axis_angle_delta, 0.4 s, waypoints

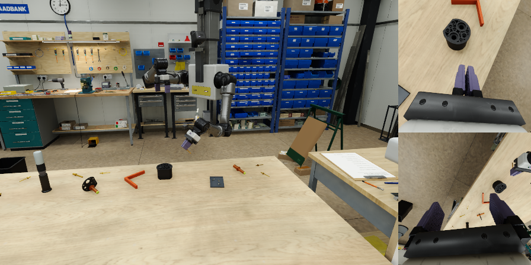R 516 40 470, 0 0 -100, 0 100 0, 94. L 585 317 155, 66 -24 -71, -33 -94 0, 4. Base. Camera 1495 1293 689, -69 -65 -32, -68 73 -1

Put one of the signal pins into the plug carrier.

right position: 0.0 0.0 0.0
left position: 3.8 -2.7 0.9; rotation: -0.23 -0.90 0.37 25.5; gripper: 0.0
base: 0.0 0.0 0.0
